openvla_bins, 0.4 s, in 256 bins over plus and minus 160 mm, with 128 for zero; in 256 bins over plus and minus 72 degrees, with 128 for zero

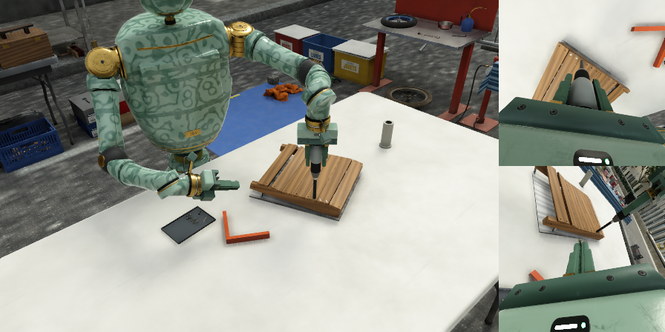R -45 60 1254, 87 4 48, 44 -46 -77, 2. L 197 -13 1223, 6 82 57, -99 -2 13, 36. Base. Camera 893, -6 -82 -57

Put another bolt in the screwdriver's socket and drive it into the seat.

149 117 130 196 133 145 0 128 129 128 128 128 128 61 128 128 128
